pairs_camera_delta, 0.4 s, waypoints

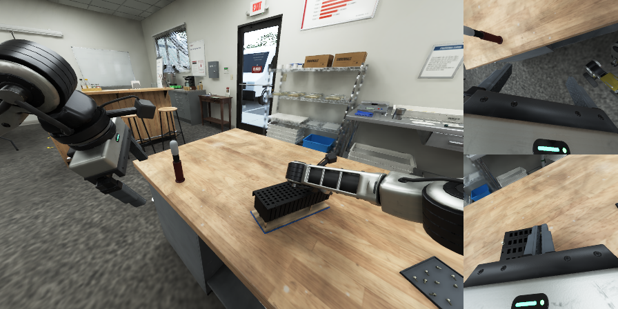R 368 105 574, 82 24 53, 40 42 -81, 6. L -198 46 331, 11 63 77, 31 72 -62, 108. Base. Camera 481, 0 -89 -45

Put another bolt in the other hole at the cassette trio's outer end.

R: position x=-1 y=-3 z=-4 rotation rx=-0.6 ry=-0.2 rz=+0.5 grip=-6 | L: position x=+0 y=+0 z=+1 | base forward=+0 left=+0 turn_left=+0.0
